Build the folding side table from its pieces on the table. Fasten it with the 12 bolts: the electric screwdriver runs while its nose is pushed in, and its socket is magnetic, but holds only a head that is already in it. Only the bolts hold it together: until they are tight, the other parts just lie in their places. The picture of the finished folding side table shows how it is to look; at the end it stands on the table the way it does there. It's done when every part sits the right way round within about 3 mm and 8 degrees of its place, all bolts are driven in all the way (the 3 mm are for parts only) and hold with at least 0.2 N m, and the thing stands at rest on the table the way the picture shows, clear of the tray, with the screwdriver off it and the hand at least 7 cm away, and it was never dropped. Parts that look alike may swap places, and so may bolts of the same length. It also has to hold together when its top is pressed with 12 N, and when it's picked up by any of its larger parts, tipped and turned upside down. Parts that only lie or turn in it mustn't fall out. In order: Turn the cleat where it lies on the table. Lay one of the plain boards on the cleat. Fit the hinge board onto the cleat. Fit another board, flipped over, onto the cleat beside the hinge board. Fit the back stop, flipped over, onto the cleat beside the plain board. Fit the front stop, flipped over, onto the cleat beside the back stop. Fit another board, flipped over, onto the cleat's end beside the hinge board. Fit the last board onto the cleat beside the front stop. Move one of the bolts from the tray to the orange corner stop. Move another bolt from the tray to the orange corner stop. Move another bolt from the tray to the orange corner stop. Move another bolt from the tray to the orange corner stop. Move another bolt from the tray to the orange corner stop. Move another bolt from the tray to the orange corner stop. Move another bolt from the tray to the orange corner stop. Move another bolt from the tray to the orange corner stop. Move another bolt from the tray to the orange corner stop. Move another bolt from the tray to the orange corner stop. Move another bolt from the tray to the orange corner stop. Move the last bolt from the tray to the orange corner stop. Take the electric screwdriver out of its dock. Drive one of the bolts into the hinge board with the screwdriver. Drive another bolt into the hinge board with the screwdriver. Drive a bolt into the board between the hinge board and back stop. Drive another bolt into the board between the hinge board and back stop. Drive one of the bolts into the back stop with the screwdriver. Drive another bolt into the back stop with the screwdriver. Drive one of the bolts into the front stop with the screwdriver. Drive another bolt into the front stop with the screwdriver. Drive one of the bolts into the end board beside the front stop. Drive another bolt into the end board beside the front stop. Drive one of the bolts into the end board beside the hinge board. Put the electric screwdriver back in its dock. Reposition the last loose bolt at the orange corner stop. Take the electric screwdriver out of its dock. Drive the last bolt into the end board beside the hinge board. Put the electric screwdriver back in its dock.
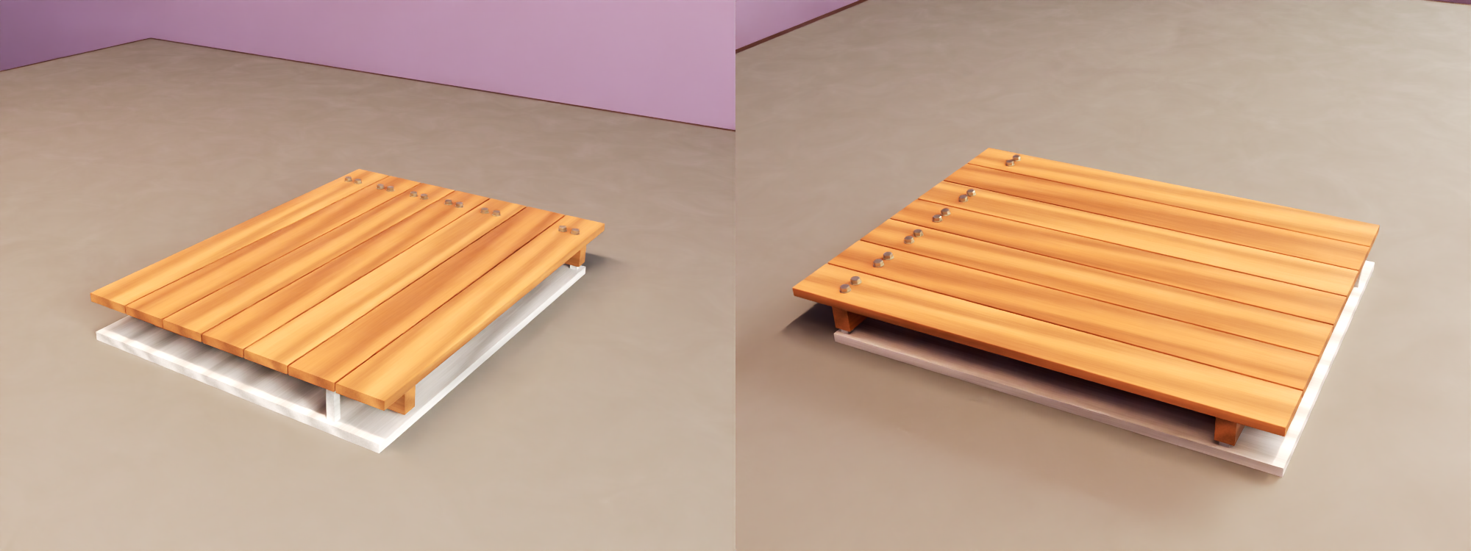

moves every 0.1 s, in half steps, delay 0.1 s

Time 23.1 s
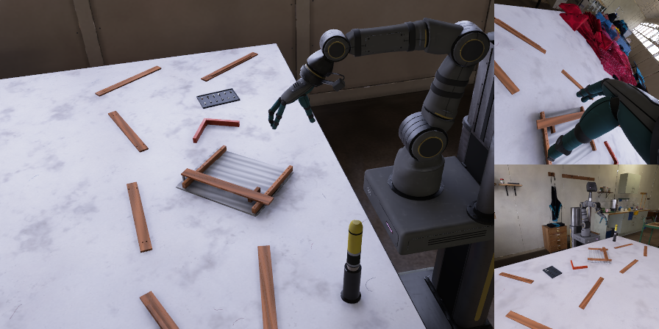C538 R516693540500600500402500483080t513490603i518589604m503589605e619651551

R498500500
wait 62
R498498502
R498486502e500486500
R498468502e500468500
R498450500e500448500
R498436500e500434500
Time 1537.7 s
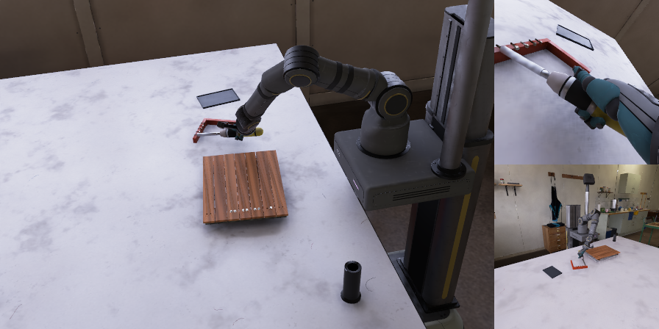C538 R473768629472596505515500599000t557580565i518526563m504524552e523666563

hold
hold
R500500500
R502500500
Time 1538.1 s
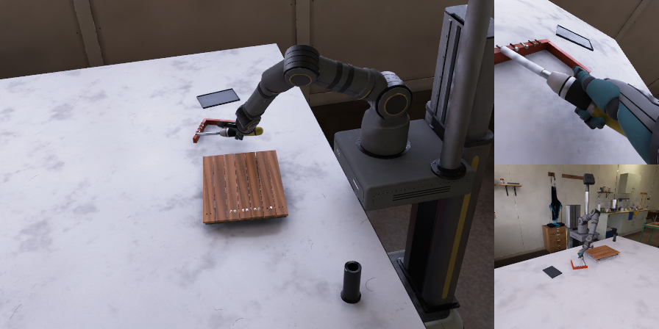C538 R473768629472596505515500599000t557580565i518526563m504524552e523666564

R504500500
hold
hold
R498498502
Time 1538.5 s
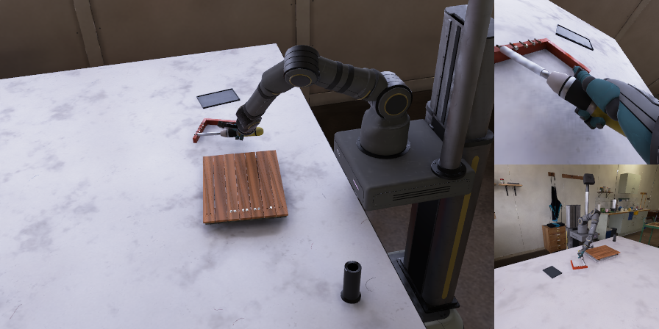C538 R473768629472596505515500599000t557580565i518526563m504524552e523666563

R498500500494502500500
R496500496480504503500
R497500492466506506500
R495496490457508509500
R495494488451508509500
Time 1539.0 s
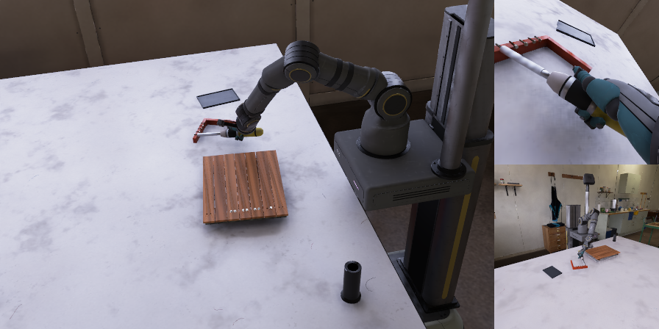C538 R473768628470596498516507598000t557580565i518526563m504524553e524664568

R493490488449508512500
R495488488449508512500
R495488488449508512500
R495488488449508512500e558496620
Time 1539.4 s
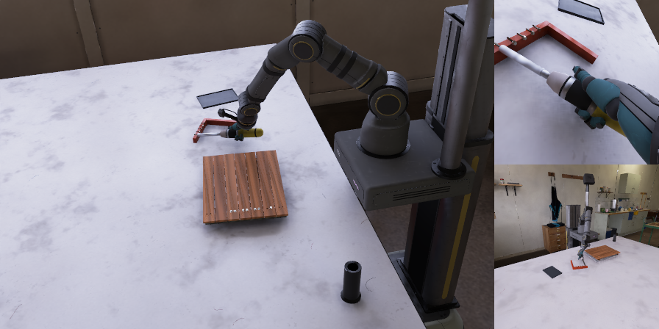C538 R472768625463589473520536591000t557580565i518526563m504524552e532657590

R495488488449508512500
R493486490449508512500
R493484490449508512500
R493486492453506511500
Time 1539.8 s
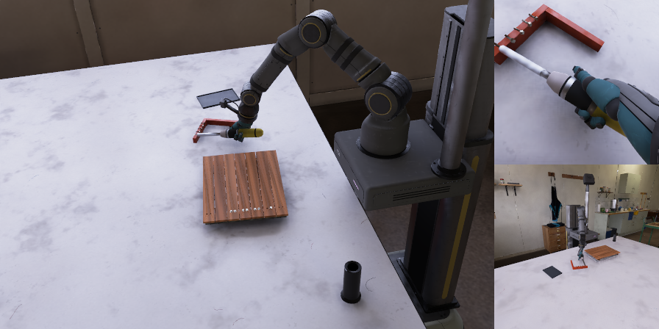C538 R471766623457577453521559578000t557580565i518526563m504524552e540659606

R496488494466504508500
hold
hold
hold
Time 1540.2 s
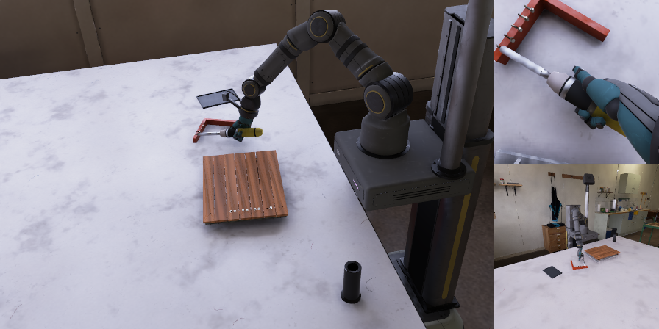C538 R470764622452566442520573566000t557580565i518526563m504524552e545661613

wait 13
R500498500
R502498500
R504498500
R508496497
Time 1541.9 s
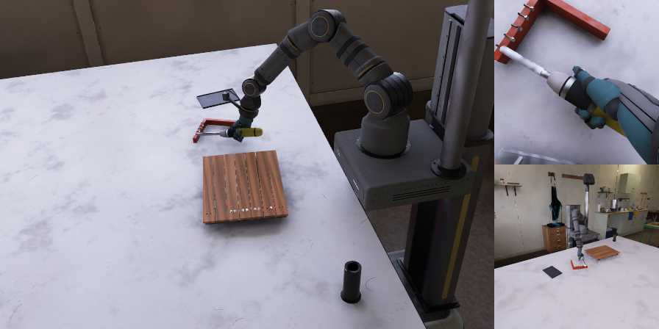C538 R470764622452565441519573565000t557580565i518526563m504524552e545661613

R510494497
R510490497
R510480497
R508468497
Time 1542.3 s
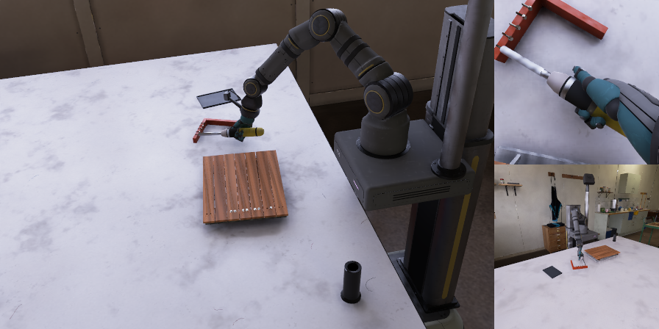C538 R472764621452565441519573565000t557580565i518526563m504524552e546660613

R508460497
R506460500
R504468500
hold
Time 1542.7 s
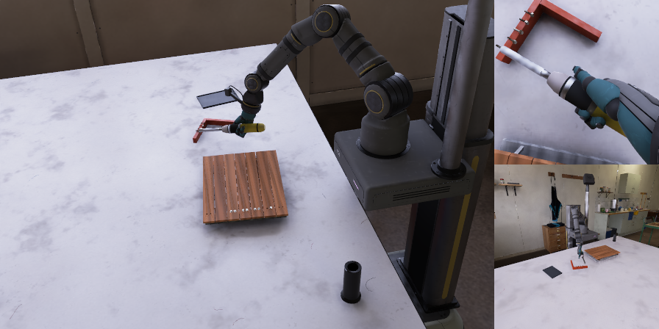C538 R473758621452565441519573565000t557580565i518526563m504524552e548656611

hold
hold
hold
hold
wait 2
